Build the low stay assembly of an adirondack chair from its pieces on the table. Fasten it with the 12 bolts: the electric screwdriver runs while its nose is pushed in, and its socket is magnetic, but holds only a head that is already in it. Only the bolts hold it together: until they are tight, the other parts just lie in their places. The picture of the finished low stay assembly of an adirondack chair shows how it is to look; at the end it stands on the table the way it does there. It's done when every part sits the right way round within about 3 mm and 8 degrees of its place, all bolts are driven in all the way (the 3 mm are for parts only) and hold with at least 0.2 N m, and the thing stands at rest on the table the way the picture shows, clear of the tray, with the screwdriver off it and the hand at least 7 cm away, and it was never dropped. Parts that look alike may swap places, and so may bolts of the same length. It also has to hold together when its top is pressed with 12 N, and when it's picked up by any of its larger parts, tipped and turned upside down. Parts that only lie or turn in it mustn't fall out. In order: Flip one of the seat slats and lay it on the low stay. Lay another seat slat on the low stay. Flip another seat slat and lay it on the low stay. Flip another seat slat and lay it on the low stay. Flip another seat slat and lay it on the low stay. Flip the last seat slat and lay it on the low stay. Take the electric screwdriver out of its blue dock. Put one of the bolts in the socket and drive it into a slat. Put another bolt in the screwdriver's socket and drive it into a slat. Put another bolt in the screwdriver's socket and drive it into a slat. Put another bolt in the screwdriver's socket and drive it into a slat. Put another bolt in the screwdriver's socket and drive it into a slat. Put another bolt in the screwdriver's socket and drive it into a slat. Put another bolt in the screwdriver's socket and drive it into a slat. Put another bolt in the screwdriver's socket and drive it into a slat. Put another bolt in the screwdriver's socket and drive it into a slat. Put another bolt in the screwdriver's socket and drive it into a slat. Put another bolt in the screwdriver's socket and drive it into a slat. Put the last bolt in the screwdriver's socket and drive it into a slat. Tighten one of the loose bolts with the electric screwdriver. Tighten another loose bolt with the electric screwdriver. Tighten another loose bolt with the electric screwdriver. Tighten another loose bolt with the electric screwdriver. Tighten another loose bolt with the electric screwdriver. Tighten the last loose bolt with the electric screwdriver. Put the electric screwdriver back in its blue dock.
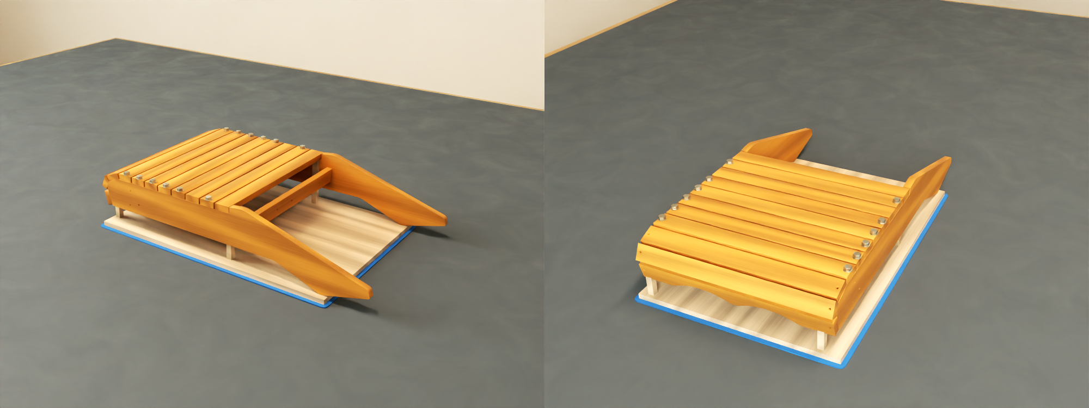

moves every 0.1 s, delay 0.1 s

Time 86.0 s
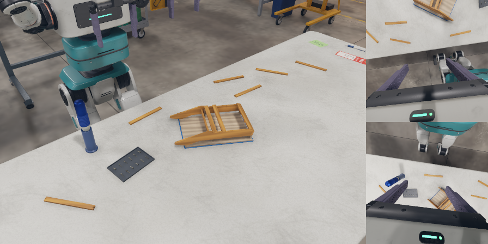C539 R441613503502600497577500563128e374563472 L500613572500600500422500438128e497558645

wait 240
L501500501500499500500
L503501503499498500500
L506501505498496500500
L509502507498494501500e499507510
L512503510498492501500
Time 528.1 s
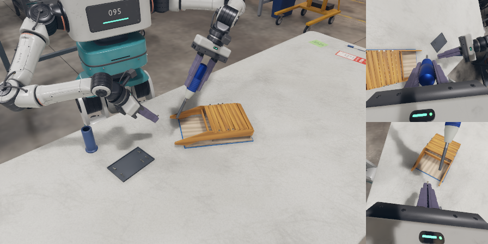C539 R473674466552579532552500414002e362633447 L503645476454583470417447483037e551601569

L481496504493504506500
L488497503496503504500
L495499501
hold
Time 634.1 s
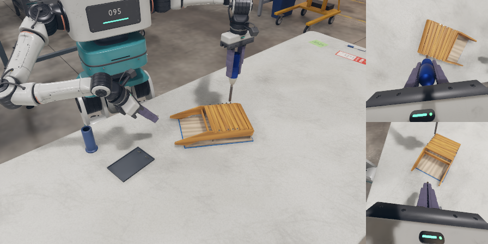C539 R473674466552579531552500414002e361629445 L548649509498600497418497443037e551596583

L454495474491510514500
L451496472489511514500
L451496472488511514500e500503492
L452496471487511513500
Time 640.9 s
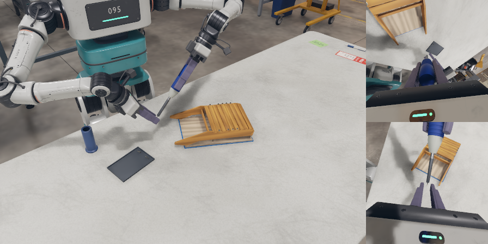C539 R473674466552580531552500414022e361628445 L491647479447578467510468406037e551601572

R493498495498497499500 L507492503500501499500
R487498490493493499503 L515487504499503497500
R490504486485485498500 L526490500498508492500
R496511485479477497496 L536496494497512486500
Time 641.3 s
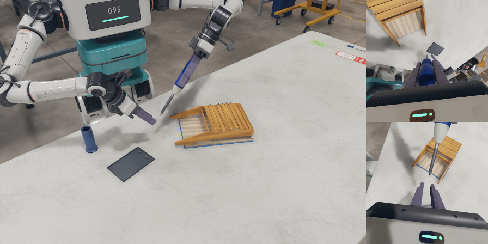C539 R470674463551581529558492419023e358627445 L496644481449580469505467406037e551599573

R499514485477473498500 L541500491497516483500
R499514486477472498491 L543501491498518482500
R499513485478471499500 L544501490499518483500
R498513485478471500500 L544500488499518483500
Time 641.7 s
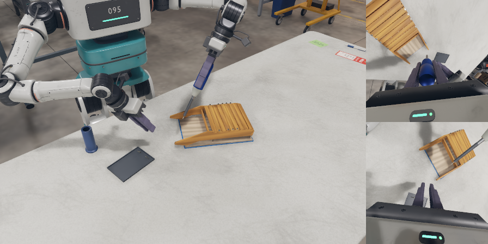C539 R469680455543588519586466463016e364624443 L517644476465591479470467410037e550596563

R498513486479470500500 L545500489500519483500
R497513486480470501497 L546499490501520484500
R498513486481469502507 L545500489502520484500
R499513485481469503500 L544501489503520484500
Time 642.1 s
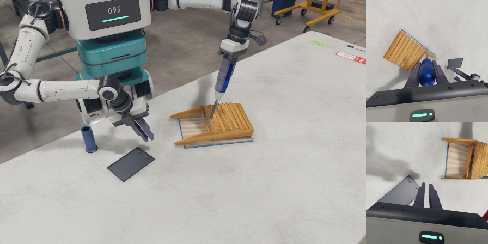C539 R469685450537593510592463509013e367623442 L535644472480597487442477422037e548593555

R499513485482469504500 L541500489504520486500
R498511485484470504497 L538500489504518488500
R498509487487474504507 L530501491503514490500
R498508490490479503500 L521503495503510492500
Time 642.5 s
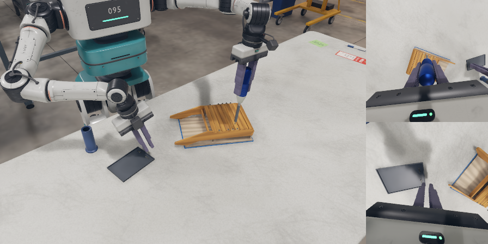C539 R468691443528596501576477562013e374619441 L554645467497600497418496443037e543589542

R498506494493485503500 L511505498
R499503496495491502500 L504506499500502498500
R500501498
R500500499500499500500 L500500500
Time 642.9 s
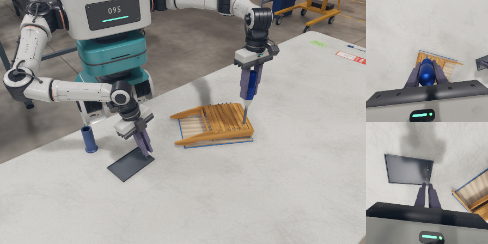C539 R468693442525597497565485574010e376619441 L557647467501600499415500447037e542589540

hold
R500500500500500500500
hold
hold
hold
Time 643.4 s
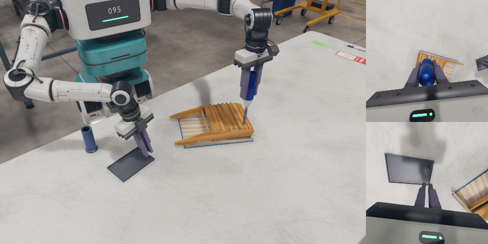C539 R468693441525597498565485574010e376619441 L557647467501600498415500447037e542589540

hold
hold
hold
hold
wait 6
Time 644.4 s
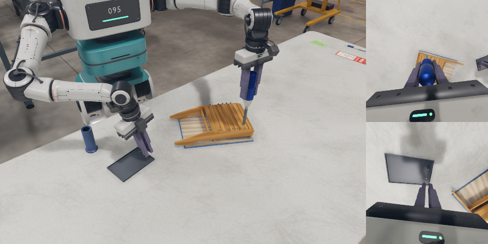C539 R468693441525597498565485574010e376619441 L557647467501600499415500447037e542590540

hold
hold
hold
hold
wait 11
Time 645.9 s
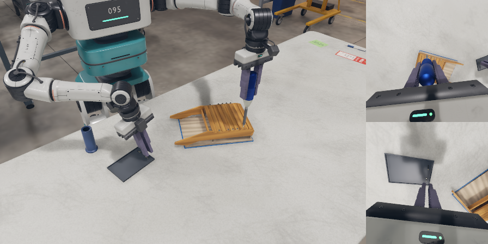C539 R468693441525597498565485574010e376619441 L557647467501600498415500447037e542590540

hold
hold
hold
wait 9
R499505500500501500500 L499501502
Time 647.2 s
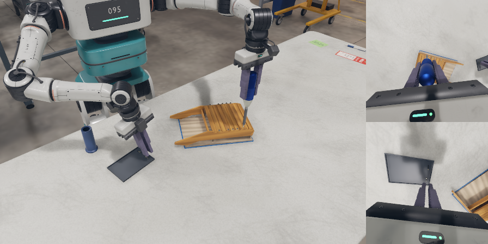C539 R468693441525597498565485574010e376619441 L557647467501600498415500447037e542590540

R499512500 L498503504
R500514500500501500500 L498506505
R500510500500501500500 L499506506
R500508500 L499505505
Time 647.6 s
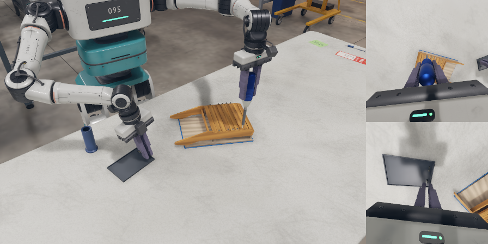C539 R468697441525597497566485573010e377621442 L556650468501600498415500447037e544591543

R500506500500501500497 L499502503
R500505499 L500501501
R499503499 L501501501
R499501498499500500500
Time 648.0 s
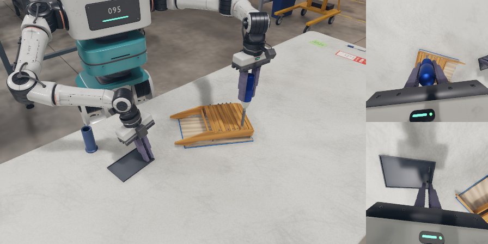C539 R468700441525597497567485573004e377622442 L556651469501600498415500447037e544592543

R498500498498500501500
R498500498496500503500
R499501499494499505500
R499501499493500505500
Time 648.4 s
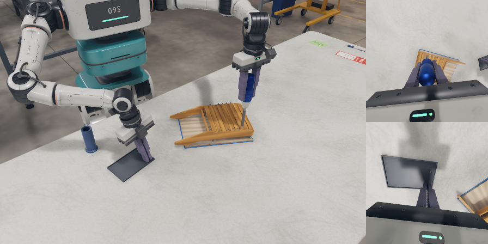C539 R467700440522597493567490573004e379621442 L556651469501600498415500447037e544592544

R499501499494500505500
R499501500496500504500
hold
R499500500499500500500
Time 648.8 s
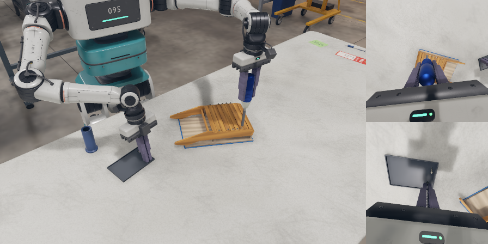C539 R467701440516598486567500574004e382620442 L556651469501600498415500447037e544592544

R499500500
R499500501501500501500
R499501501503500503500
R500501501504500504500
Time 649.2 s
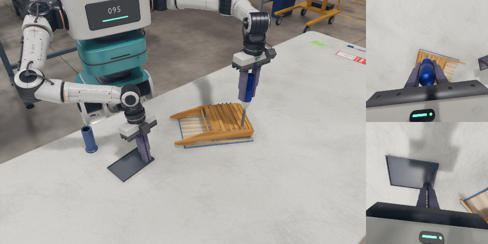C539 R466701440515598486567500574004e383620442 L556651469501600498415500447037e544592544

R500502500504500505500
R500502500505500506500
R500502500505500506500
R500502501504500504500
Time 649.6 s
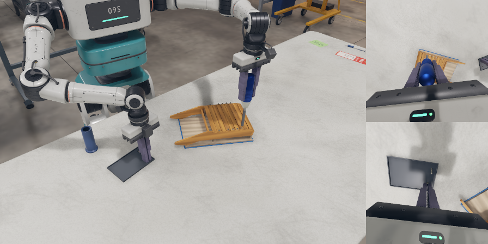C539 R466701440507600493567500574004e389620443 L556651469501600498415500447037e544592544

hold
hold
hold
hold
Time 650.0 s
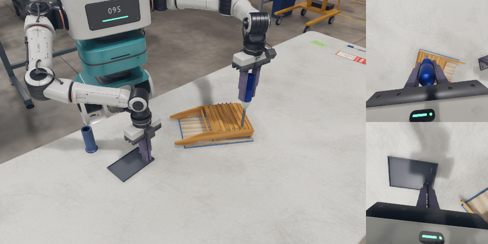C539 R466702441504600496567500574004e390620444 L556651469501600498415500447037e544592544

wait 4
R500501500500500500495 L500500499
hold
L500499498
hold
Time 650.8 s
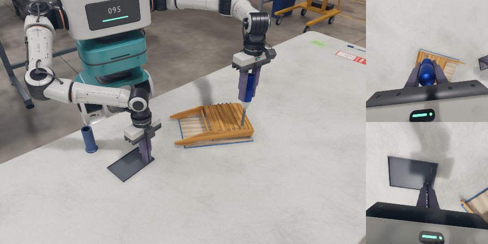C539 R466702441504600496567500574004e390620444 L556651469501600499415500447037e544591543

hold
hold
L500498501
hold
L500499501
